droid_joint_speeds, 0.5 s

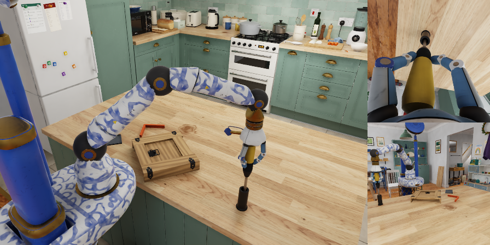R joints 43 43 -12 67 9 70 -45, 436 -439 236, 2 -2 -100, 99 -17 3, 27, tips 0 -36 146, 13 5 145, -13 6 146. Torso joints 533. Base. Camera -383 -723 868, 71 51 -49, 59 -81 0

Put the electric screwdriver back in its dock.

[0.01, 0.08, 0.01, 0.12, 0.01, -0.19, -0.02, 0.91, 0.000, 0.000, 0.000, 0.000, 0.000, 0.000, 0.000, 0.000, 0.000, 0.000, 0.000, 0.000, 0.000]
